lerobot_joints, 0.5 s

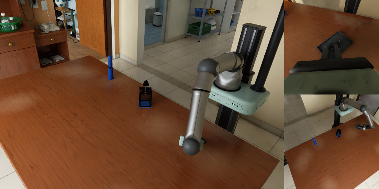R joints -6 73 17 71 -25 95 1, 481 75 18, -71 -41 -57, -50 86 0, 16. Torso joints 530. Base. Camera 1306 523 848, -60 -60 -53, -73 69 4
{"j1.pos": -5.7, "j2.pos": 72.6, "j3.pos": 17.0, "j4.pos": 71.1, "j5.pos": -25.0, "j6.pos": 95.1, "j7.pos": 0.7, "grip.pos": 15, "t1.pos": 530.4, "forward.pos": 0.0, "left.pos": 0.0, "turn_left.pos": 0.0}

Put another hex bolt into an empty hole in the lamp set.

{"j1.pos": -5.7, "j2.pos": 72.7, "j3.pos": 17.0, "j4.pos": 70.9, "j5.pos": -25.0, "j6.pos": 95.2, "j7.pos": 0.7, "grip.pos": 0, "t1.pos": 530.4, "forward.pos": 0.0, "left.pos": 0.0, "turn_left.pos": 0.0}
